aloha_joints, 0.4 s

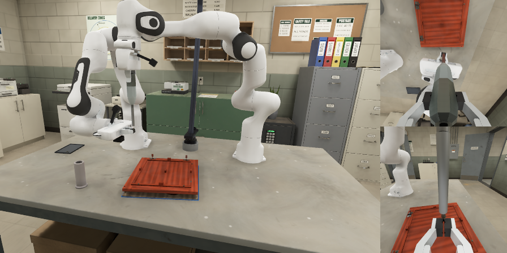R joints -47 14 45 148 83 82 23, 451 -169 226, 0 100 0, 100 0 0, 2. L joints 19 23 45 78 -16 86 -18, 451 -163 448, 0 0 -100, 98 17 0, 34. Camera 1290 263 494, -95 -20 -25, -21 98 3
[0.325, 0.398, 0.782, 1.355, -0.280, 1.499, -0.309, 0.42, -0.822, 0.237, 0.780, 2.584, 1.456, 1.439, 0.400, 0.03]

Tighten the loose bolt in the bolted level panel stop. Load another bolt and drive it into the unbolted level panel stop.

[0.325, 0.397, 0.783, 1.353, -0.279, 1.500, -0.309, 0.00, -0.828, 0.199, 0.787, 2.592, 1.469, 1.462, 0.418, 0.07]
